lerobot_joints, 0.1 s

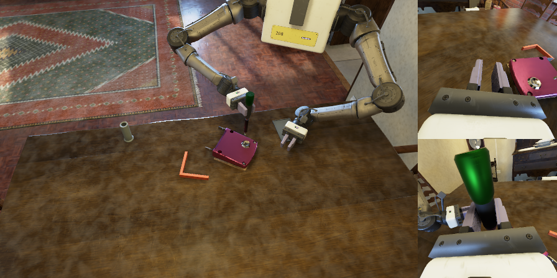R joints 63 50 -94 118 -58 -25 -57, 508 -80 263, 63 77 0, 77 -63 0, 29. L joints 71 33 -122 110 -31 -73 -60, 524 108 128, 95 -25 -21, -25 -97 0, 22. Torso joints 615. Base. Camera 1345 86 1095, -59 -24 -77, -37 93 -1
{"right_j1.pos": 63.3, "right_j2.pos": 50.4, "right_j3.pos": -94.5, "right_j4.pos": 118.1, "right_j5.pos": -57.9, "right_j6.pos": -24.6, "right_j7.pos": -56.5, "right_grip.pos": 31, "left_j1.pos": 70.7, "left_j2.pos": 33.5, "left_j3.pos": -122.4, "left_j4.pos": 110.1, "left_j5.pos": -30.9, "left_j6.pos": -73.0, "left_j7.pos": -60.1, "left_grip.pos": 23, "t1.pos": 615.2, "forward.pos": 0.0, "left.pos": 0.0, "turn_left.pos": 0.0}

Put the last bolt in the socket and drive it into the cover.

{"right_j1.pos": 58.2, "right_j2.pos": 57.3, "right_j3.pos": -91.0, "right_j4.pos": 120.0, "right_j5.pos": -71.2, "right_j6.pos": -21.6, "right_j7.pos": -45.7, "right_grip.pos": 19, "left_j1.pos": 70.5, "left_j2.pos": 33.4, "left_j3.pos": -122.4, "left_j4.pos": 109.8, "left_j5.pos": -31.0, "left_j6.pos": -72.9, "left_j7.pos": -59.9, "left_grip.pos": 23, "t1.pos": 617.0, "forward.pos": 0.0, "left.pos": 0.0, "turn_left.pos": 0.0}
